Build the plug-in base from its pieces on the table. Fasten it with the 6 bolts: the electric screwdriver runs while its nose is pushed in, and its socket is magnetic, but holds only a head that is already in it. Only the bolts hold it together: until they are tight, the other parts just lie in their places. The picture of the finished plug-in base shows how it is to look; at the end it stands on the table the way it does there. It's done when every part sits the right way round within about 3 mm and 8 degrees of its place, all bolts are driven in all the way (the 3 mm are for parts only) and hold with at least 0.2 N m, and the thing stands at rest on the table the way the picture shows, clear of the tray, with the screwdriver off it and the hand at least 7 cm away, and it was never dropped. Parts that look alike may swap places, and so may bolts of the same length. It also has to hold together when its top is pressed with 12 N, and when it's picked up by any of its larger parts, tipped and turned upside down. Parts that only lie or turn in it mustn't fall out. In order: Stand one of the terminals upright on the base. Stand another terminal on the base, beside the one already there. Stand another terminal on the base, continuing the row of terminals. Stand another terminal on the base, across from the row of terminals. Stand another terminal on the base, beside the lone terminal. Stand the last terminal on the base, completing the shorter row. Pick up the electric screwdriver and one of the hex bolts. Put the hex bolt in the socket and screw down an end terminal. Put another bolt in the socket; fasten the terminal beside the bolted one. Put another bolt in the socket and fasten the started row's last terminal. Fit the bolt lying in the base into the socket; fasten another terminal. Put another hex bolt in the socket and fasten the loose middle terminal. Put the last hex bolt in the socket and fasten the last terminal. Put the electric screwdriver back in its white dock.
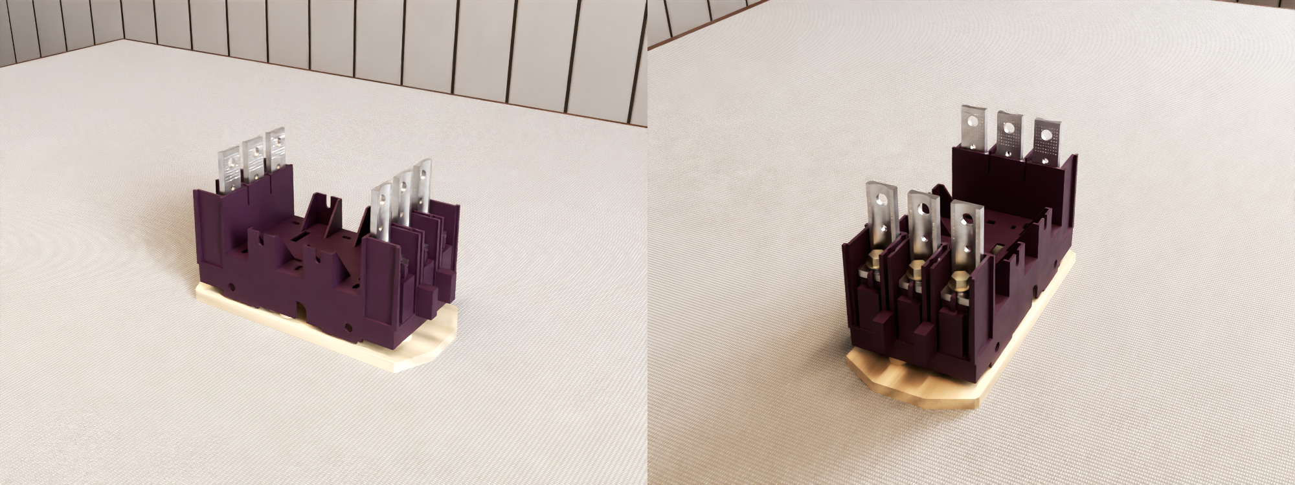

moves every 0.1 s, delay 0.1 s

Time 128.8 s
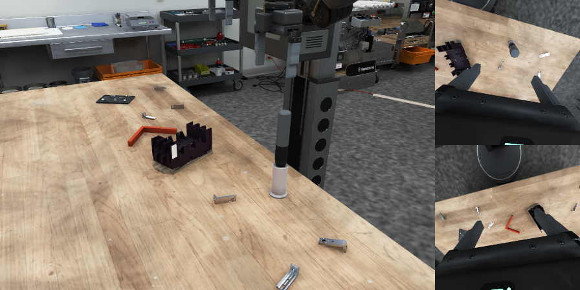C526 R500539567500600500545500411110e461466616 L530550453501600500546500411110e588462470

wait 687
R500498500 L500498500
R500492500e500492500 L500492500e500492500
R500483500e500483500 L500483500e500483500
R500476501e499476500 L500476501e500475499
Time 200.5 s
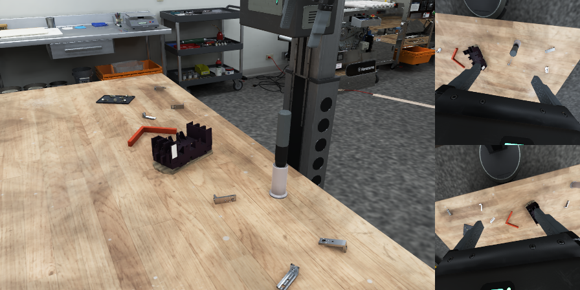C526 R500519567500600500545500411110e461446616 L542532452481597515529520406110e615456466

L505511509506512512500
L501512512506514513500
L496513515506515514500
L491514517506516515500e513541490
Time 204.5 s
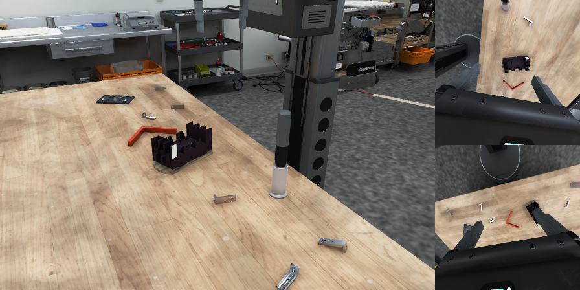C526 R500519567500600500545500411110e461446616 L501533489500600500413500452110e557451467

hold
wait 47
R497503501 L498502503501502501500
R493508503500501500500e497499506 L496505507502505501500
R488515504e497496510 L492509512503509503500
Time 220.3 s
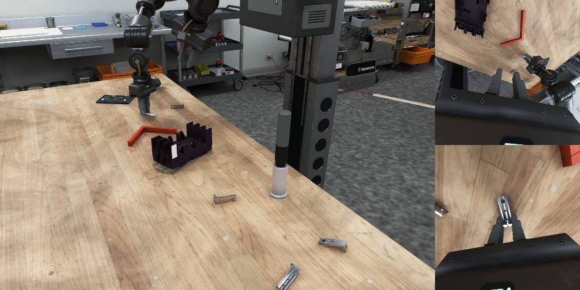C526 R426626587501600500455500411017e432518636 L472565527474584547423453542023e538485460

R515472484497510490500 L485525517522509506500
R520471479497513487500 L484526517523508507500e496550498
R525471474497515484500 L485526517521507507500
R528471471497516482500 L487524518518506506500
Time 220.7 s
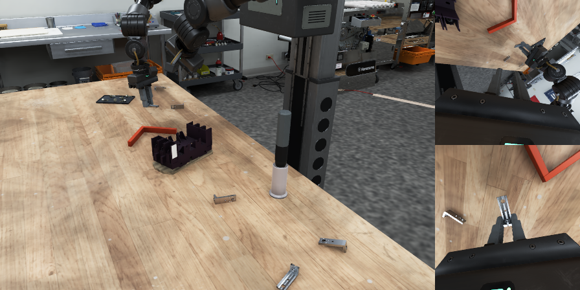C526 R433615580516599494442505419017e432514636 L465575534475564573432435534023e536505459

R529471470497517481500 L489520518514504505500
R530471470499517480500 L491515516509502504500
R529472471500517480500 L494510513505501502500
R528473472501515481500 L497506509
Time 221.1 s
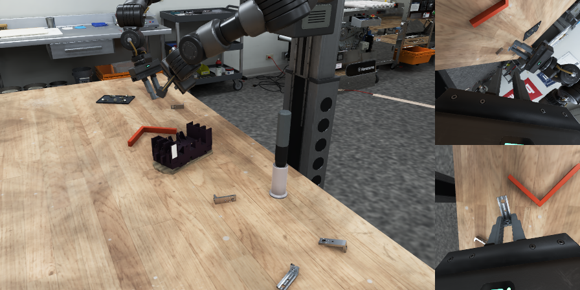C526 R445602567540590485427521435017e433515633 L461583541476548584438425525023e532517462

R525475474501513482500 L499503505
R520478478501511484500
R514484485501508488500
R510490490501505492500
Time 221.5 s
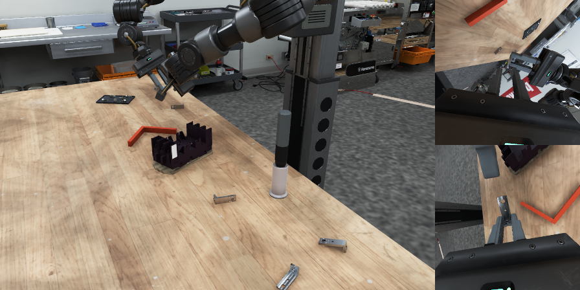C526 R455592557557579477424541450017e434517630 L461584543476547585438425524023e531518463

R506494494501503496500
hold
hold
hold
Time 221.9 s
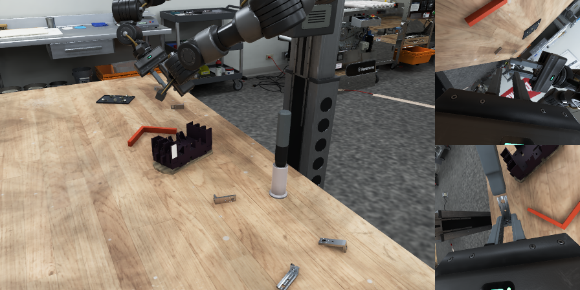C526 R457590554561576476424546453017e434518629 L461584543476547585438425525023e531518463

L500500501
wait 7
L500500501
L499500502
L497501505
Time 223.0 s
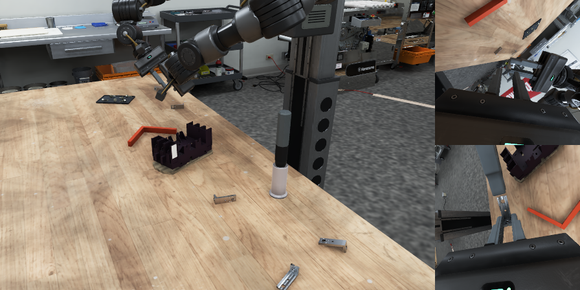C526 R457590554560576476424546453017e434518629 L460584543476548585438425525023e531519463

L496503508
L497504509
L497503508
L498502506
